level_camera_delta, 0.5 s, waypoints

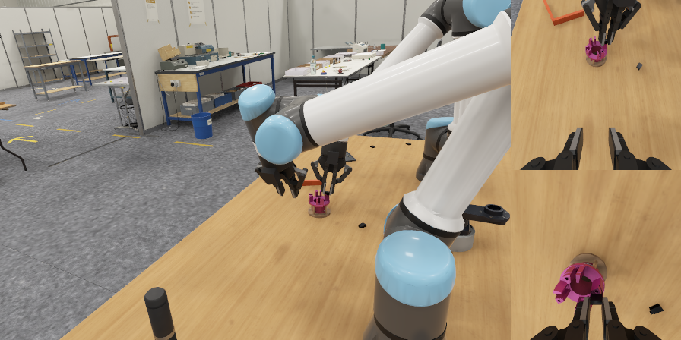R 191 491 1000, -18 97 -17, 96 14 -24, 14. L 50 393 806, 21 90 38, 87 0 -49, 31. Camera 586, -3 38 92, 100 8 0

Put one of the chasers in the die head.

R500506500499500498494 L500500500
